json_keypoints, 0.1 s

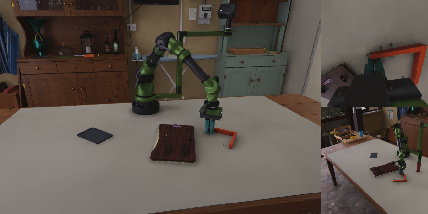R 353 284 13, 0 1 -100, 58 81 1, 10. Camera 1257 -93 507, -92 14 -36, 15 99 0
{"arm": {"points": [352.8, 283.7, 132.8, 344.6, 272.2, 12.7, 362.0, 296.6, 12.9]}}

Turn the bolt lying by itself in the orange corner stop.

{"arm": {"points": [352.8, 283.8, 135.3, 344.5, 272.3, 15.2, 362.0, 296.6, 15.4]}}
